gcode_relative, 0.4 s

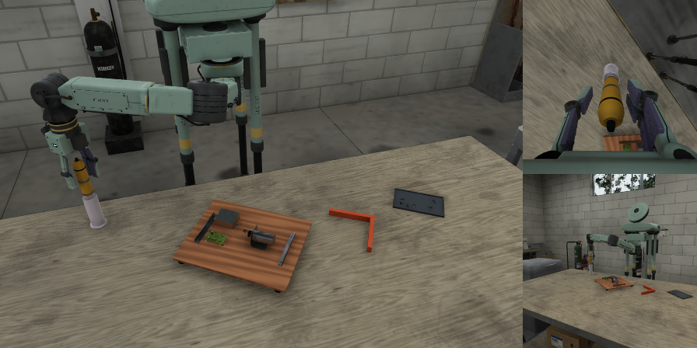R 446 -443 175, 1 0 -100, -74 67 -1, 56. Base. Camera 1392 -207 779, -78 22 -58, 28 96 -1

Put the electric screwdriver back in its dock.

G91 G1 X-1.4 Y-1.5 Z45.1
